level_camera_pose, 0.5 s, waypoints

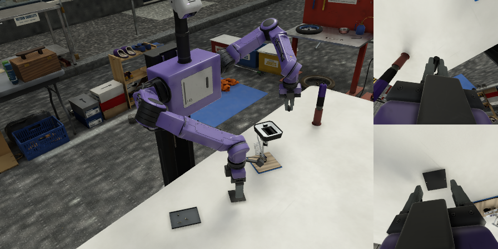R 123 888 863, 0 100 0, -9 0 100, 72. L 432 767 1255, 8 99 10, -98 6 21, 13. Base. Camera 1700, -5 55 83, 100 9 0
R531722466500600500491500600072 L608692564508599510402506521013 B500500500

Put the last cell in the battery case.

L582670522502600502401502483009
